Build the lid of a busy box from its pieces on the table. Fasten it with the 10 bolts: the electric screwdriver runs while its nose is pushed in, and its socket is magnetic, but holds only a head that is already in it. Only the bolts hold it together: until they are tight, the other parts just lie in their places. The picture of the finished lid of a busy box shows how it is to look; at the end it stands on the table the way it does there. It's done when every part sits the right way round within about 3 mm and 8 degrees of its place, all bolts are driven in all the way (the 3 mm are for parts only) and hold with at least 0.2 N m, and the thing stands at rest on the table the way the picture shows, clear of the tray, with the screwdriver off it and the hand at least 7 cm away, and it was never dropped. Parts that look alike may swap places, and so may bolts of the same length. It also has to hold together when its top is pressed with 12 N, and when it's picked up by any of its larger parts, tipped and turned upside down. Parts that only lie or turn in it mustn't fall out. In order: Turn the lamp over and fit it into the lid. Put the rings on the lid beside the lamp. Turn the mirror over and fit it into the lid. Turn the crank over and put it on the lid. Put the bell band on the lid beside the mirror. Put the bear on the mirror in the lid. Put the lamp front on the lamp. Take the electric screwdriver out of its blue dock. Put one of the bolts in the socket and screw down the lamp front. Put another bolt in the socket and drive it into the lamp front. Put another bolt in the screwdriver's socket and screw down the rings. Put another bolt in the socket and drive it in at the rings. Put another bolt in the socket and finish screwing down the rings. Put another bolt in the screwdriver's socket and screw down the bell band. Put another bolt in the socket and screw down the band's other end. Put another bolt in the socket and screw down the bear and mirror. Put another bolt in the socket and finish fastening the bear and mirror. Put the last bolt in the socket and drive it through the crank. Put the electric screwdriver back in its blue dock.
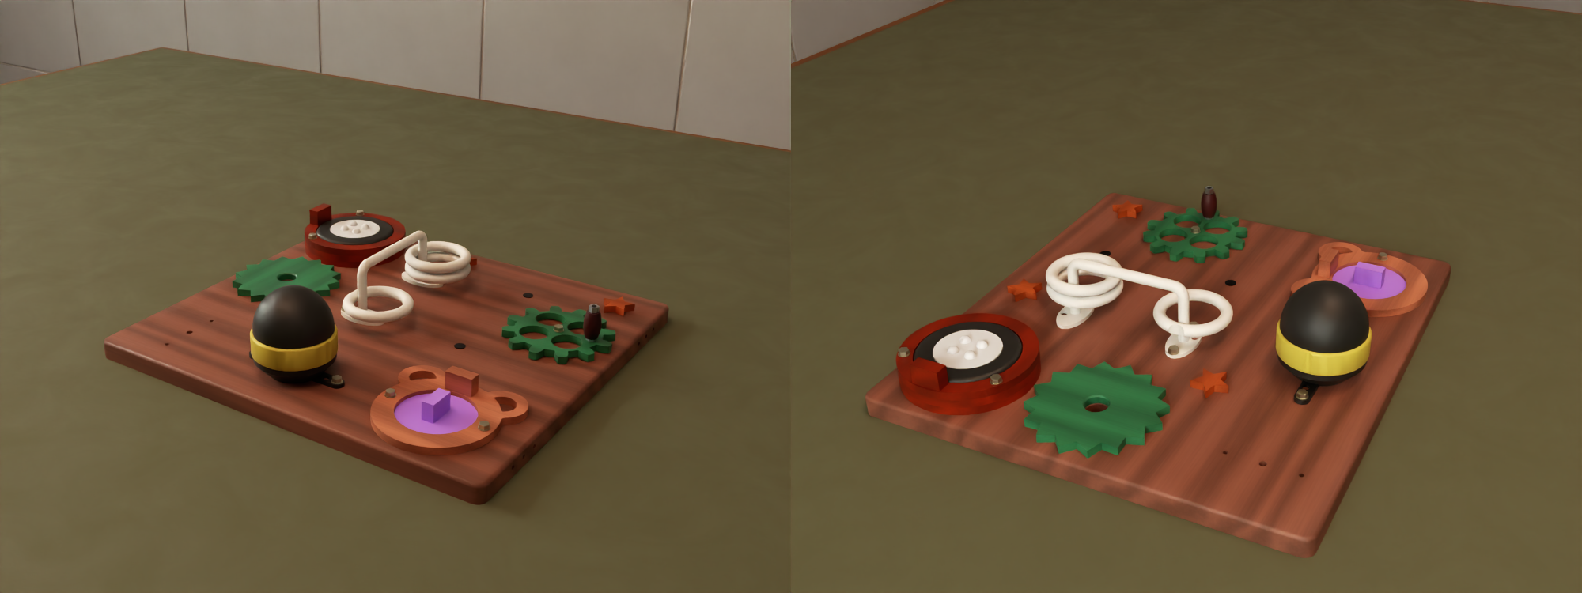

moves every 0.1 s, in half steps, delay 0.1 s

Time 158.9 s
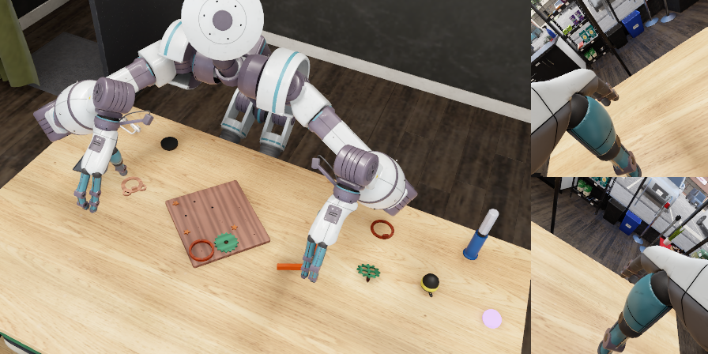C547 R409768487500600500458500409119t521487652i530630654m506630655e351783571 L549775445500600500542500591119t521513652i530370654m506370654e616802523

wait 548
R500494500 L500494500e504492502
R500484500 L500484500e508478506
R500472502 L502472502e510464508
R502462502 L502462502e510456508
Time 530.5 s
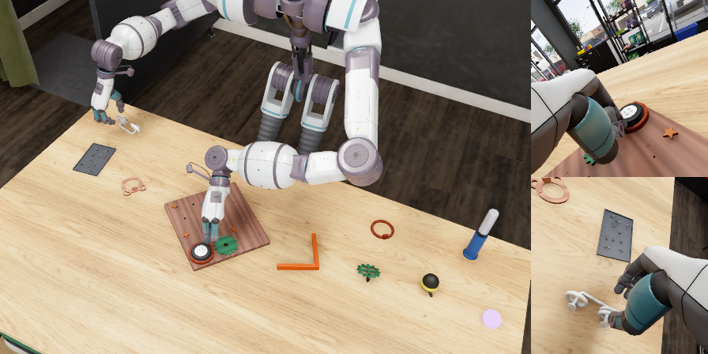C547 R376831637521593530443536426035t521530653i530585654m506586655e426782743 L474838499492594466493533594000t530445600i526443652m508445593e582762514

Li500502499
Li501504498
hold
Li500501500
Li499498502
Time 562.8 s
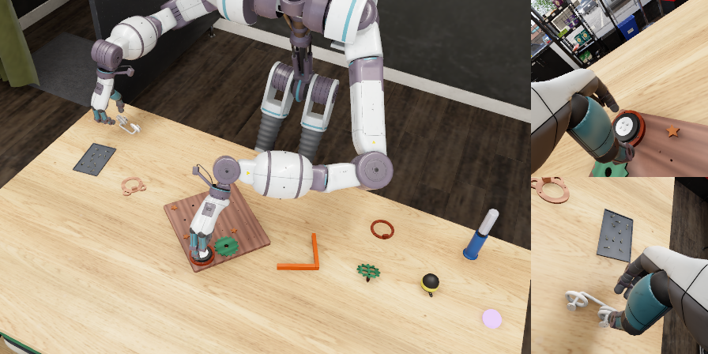C547 R376831637521593530443536426035t521530653i530585654m506586655e426781743 L470835491497600493535508593044t521486653i521398655m508445593e597789532

L496508486510518496500t500495500i501505500m500500498
L498510492506510498500t500492499i501508499m500501496
L498514500t501491499i501508499
L498510500t500502500i499496500m500500502
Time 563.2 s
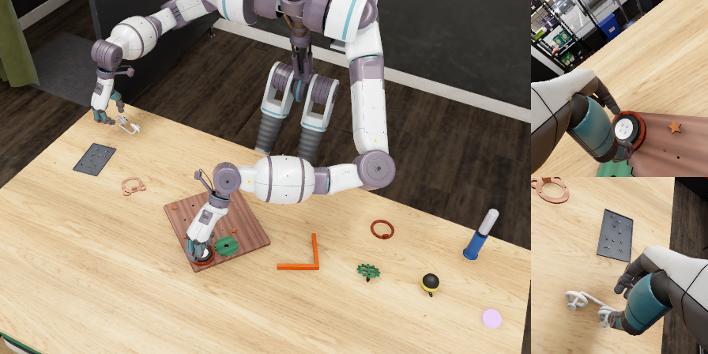C547 R376831637521593530443536426035t521530653i530585654m506586655e426781743 L469837489500600500545500589032t522479653i522407654m508446589e597785529

L500508500
L500506500
hold
Lt500501500
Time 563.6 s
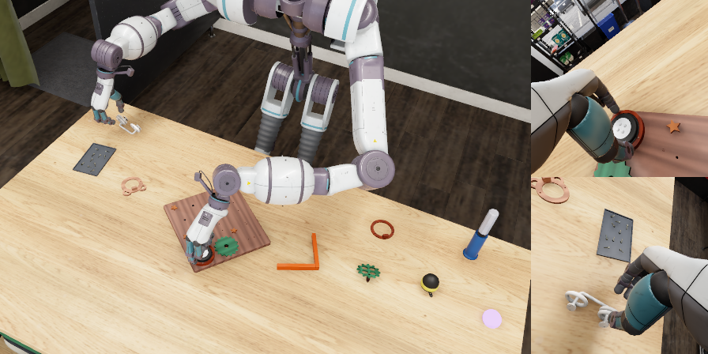C547 R376831637521593530443536426035t521530653i530585654m506586655e426781743 L469839489500600500545500589040t521484653i521400654m508446593e597786529

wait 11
L502500500t500496500i500504500
L502500502t500495500i500505500
Lt500495500i500505500
Lt500496500i501505500
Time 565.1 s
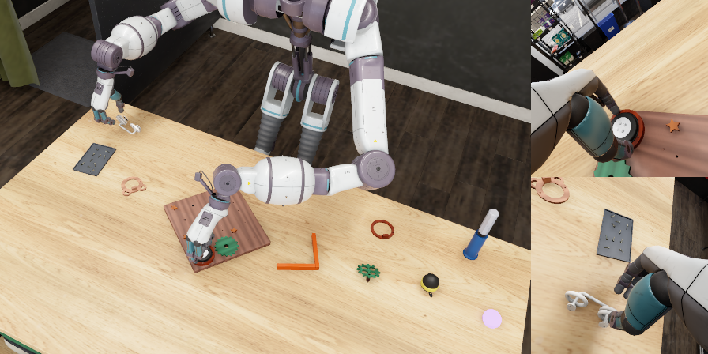C547 R376831637521593530443536426035t521530653i530585654m506586655e426781743 L469839489500600500545500589034t522480653i521404655m508446593e597786530

Lt500496500i500501500
Lt500496500i500499500
Lt500500499i500501500
L500502500500498500500t500497499i500505499m500500498
L500502500500496500500m500501496
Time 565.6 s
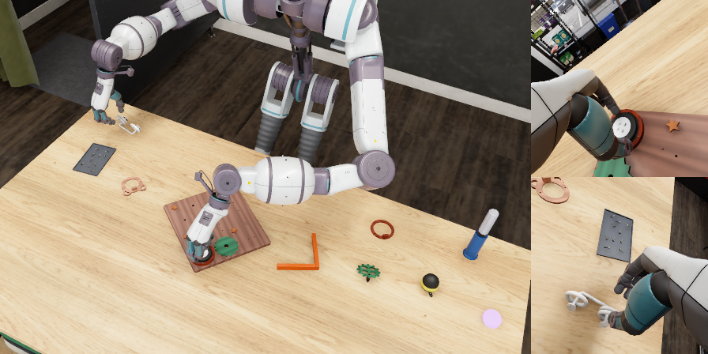C547 R376831637521593530443536426035t521530653i530585654m506586655e426781743 L469839489500600499545501589031t521477653i521405654m508446592e597786530

L500502500500494500500
L500502500500492500500t500497500i500504500m500500496
L500502500500490500500t501497500m500500496
L502502500500488500500t501496500m500500496
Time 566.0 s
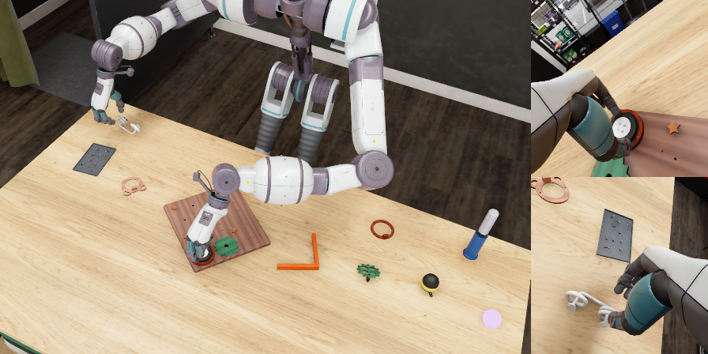C547 R376831637521593530443536426035t521530653i530585654m506586655e426781743 L469839489499600500541501591029t521476653i522407654m508446587e596786530

L502502500500488500500m500499497
L500502500500488500500t501497500
L500502500498488498500
L500504500500490498500
